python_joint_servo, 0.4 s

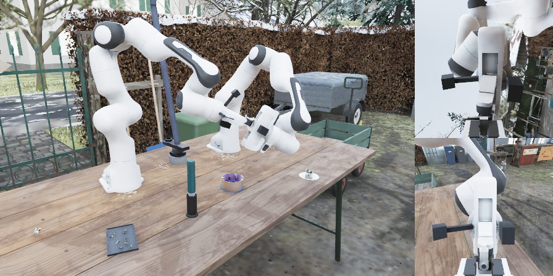R joints 24 -14 13 146 124 34 43, 462 -17 1092, 40 85 -34, 90 -43 -1, 16. L joints -16 35 35 122 87 106 -57, 475 5 1079, -37 -77 52, -23 -47 -85, 7. Camera 1232 -954 1387, -69 66 -30, 69 72 0
right.servo_j([0.421, -0.239, 0.224, 2.541, 2.172, 0.600, 0.751])
right.gripper.move(0.016)
left.servo_j([-0.279, 0.612, 0.619, 2.122, 1.520, 1.842, -0.990])
left.gripper.move(0.007)

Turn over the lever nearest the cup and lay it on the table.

right.servo_j([0.417, -0.309, 0.202, 2.592, 2.108, 0.604, 0.804])
right.gripper.move(0.010)
left.servo_j([-0.283, 0.621, 0.606, 2.115, 1.498, 1.846, -0.993])
left.gripper.move(0.000)
